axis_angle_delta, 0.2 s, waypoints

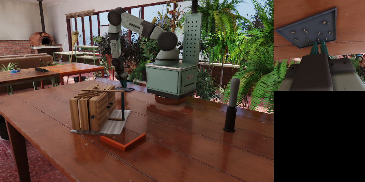R -11 -447 786, -35 -6 -93, 17 -99 0, 12. Camera 1039 683 1165, -70 -66 -27, -68 73 -1

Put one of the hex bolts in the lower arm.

position: 0.0 0.0 -0.4
